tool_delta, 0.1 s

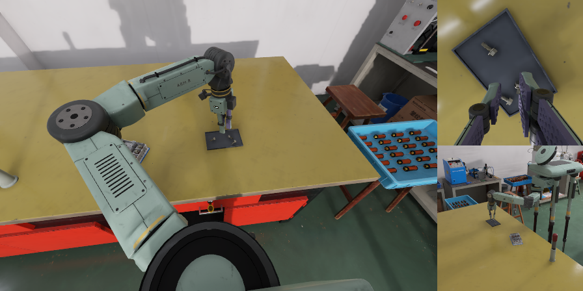R 21 472 483, 9 100 -4, 43 0 90, 21. Base. Camera 546, 0 77 63, 100 0 0

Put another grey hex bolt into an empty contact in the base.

R488513509500499500500 B500500500
